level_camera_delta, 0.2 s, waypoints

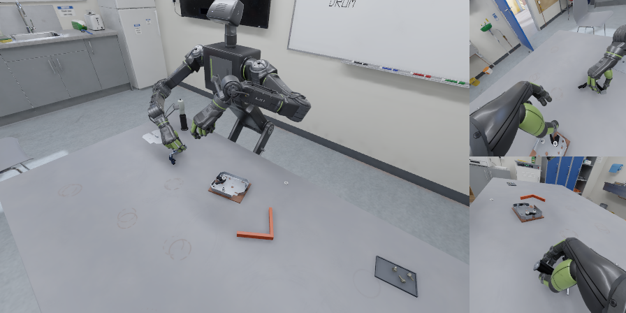R -261 667 897, 46 89 6, 22 -4 -97, 15, tips 15 29 124, 24 59 125, 6 59 125, -10 43 56, -22 42 51. L -111 468 735, -3 97 25, 88 -9 46, 41, tips 15 -20 125, 23 -77 126, 6 -76 125, -10 -40 66, -22 -39 59. Base. Camera 714, 1 63 78, 100 -2 0

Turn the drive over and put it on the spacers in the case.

R492489498504500481485t503522492i497489496m500490496r500500500l500500500 L489501508509490500499t500501500i500501500m500501500r500500499l500500499 B500500500
